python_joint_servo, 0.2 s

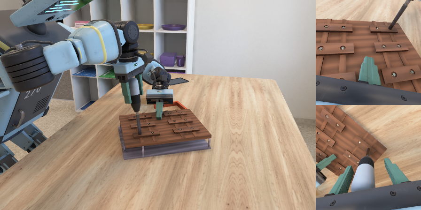R joints 135 25 -86 92 -83 95 -101, 542 -89 973, 10 2 -99, -19 -98 -4, 70. L joints 99 41 -74 91 -70 44 -49, 587 66 832, 17 -82 -55, -98 -18 -3, 0. Torso joints 324. Base. Camera 837 -894 1286, -24 90 -38, 97 25 -1
right.servo_j([2.356, 0.433, -1.504, 1.603, -1.454, 1.658, -1.761])
right.gripper.move(0.070)
left.servo_j([1.725, 0.709, -1.300, 1.592, -1.224, 0.765, -0.856])
left.gripper.move(0.000)
torso.move(0.324)
base.move(0.000, 0.000, 0.000)

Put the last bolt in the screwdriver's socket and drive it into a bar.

right.servo_j([2.355, 0.428, -1.505, 1.588, -1.454, 1.659, -1.771])
left.servo_j([1.718, 0.690, -1.337, 1.558, -1.253, 0.783, -0.847])
torso.move(0.323)
